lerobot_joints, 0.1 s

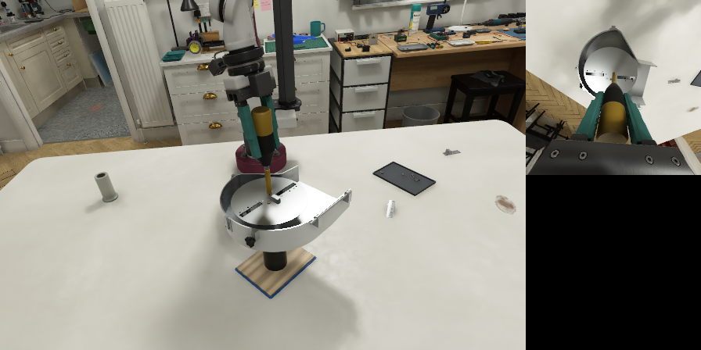R joints 0 17 84 -15 82 -66, 438 32 304, 16 14 -98, -64 77 0, 36. Camera 993 50 613, -83 -4 -56, 1 100 -9
{"j1.pos": 0.3, "j2.pos": 17.4, "j3.pos": 83.9, "j4.pos": -15.0, "j5.pos": 82.4, "j6.pos": -66.3, "grip.pos": 45}

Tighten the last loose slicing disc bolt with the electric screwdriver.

{"j1.pos": 0.2, "j2.pos": 17.5, "j3.pos": 83.7, "j4.pos": -15.2, "j5.pos": 82.7, "j6.pos": -66.3, "grip.pos": 0}
